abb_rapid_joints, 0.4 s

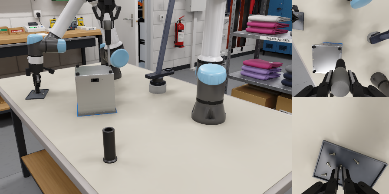R joints -11 16 126 148 92 -2, 554 -388 789, 9 -4 -100, 16 99 -3, 8. L joints 46 -2 85 84 91 115, 300 -13 1154, 2 1 -100, -93 36 -1, 34. Camera 964 1124 1275, -58 -74 -35, -79 62 0
T_ROB_R: MoveAbsJ [-11.0,16.2,126.4,147.5,91.7,-1.8], vmax, fine, tool0;
T_ROB_R: g_MoveTo 7.9;
T_ROB_L: MoveAbsJ [45.8,-1.6,85.0,83.5,90.9,114.6], vmax, fine, tool0;
T_ROB_L: g_MoveTo 33.7;

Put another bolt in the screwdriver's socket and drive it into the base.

T_ROB_R: MoveAbsJ [-10.7,16.6,126.2,147.6,92.1,-1.5], vmax, fine, tool0;
T_ROB_R: g_MoveTo 6.7;
T_ROB_L: MoveAbsJ [45.8,-1.6,84.9,83.4,90.9,114.6], vmax, fine, tool0;
T_ROB_L: g_MoveTo 24.2;
